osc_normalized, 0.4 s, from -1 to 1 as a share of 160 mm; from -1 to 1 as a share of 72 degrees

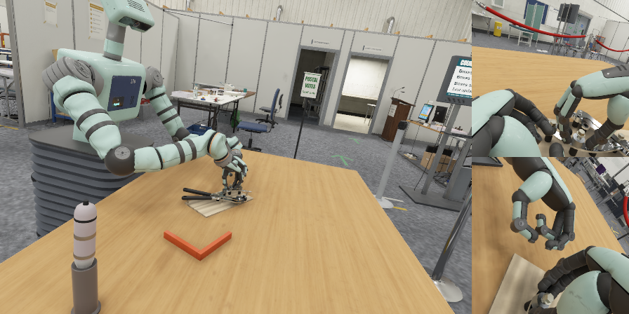R 579 -36 38, 0 0 -100, 76 65 0, 19, tips 13 24 105, 20 55 105, 5 55 105. L 574 16 55, -22 -84 -50, -97 26 0, 5, tips 15 -27 90, 15 -52 92, 5 -36 62. Base. Camera 739 -945 449, -16 94 -30, 97 21 14

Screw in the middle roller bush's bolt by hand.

[-0.003, -0.002, 0.017, 0.000, 0.000, 0.000, 0.44, 0.000, 0.000, 0.000, 0.000, 0.000, 0.000, 0.000, 0.000, 0.000, 0.000, 0.000, 0.000, 0.000, 0.000, 0.000, 0.89, 0.000, 0.000, 0.000, 0.000, 0.000, 0.000, 0.000, 0.000, 0.000, 0.000, 0.000, 0.000]
